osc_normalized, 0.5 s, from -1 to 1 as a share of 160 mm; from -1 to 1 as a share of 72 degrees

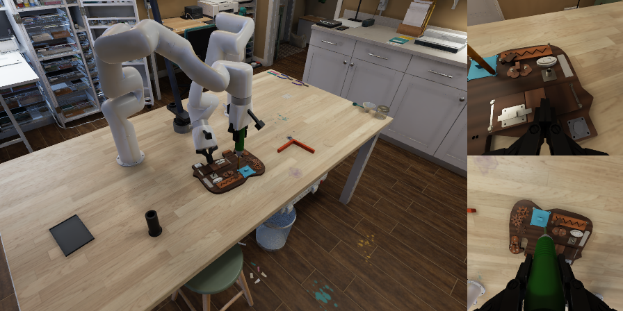R 457 -6 210, 0 1 -100, 14 -99 -1, 37. L 343 -79 46, 73 -26 -63, -33 -94 1, 0. Camera 1099 -630 826, -57 53 -63, 66 75 2

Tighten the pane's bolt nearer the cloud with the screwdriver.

[0.000, -0.001, -0.020, 0.000, 0.000, 0.000, 0.99, 0.000, 0.000, 0.000, 0.000, 0.000, 0.000, 1.00]
